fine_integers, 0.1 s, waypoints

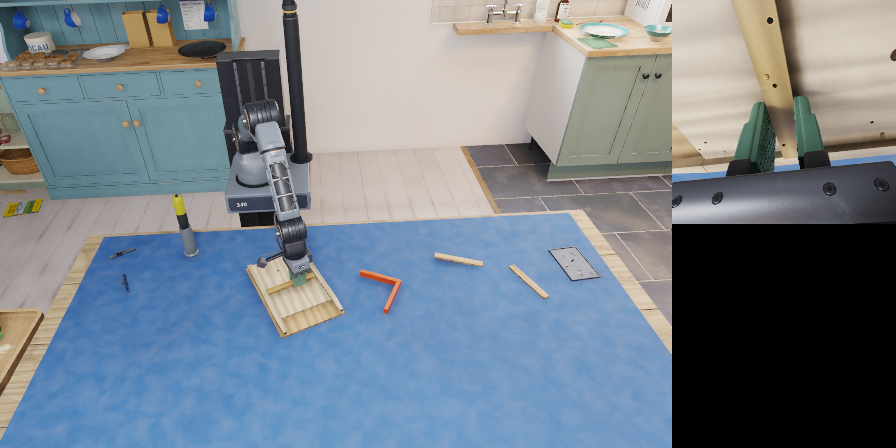R 537 152 38, 0 1 -100, -91 -40 0, 20. Base. Camera 1633 240 1085, -79 3 -61, 5 100 -3
53659,15237,3772,-26256,17102,124,2002,0,0,0

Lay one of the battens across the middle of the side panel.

53655,15375,3457,-26250,17112,148,0,0,0,0
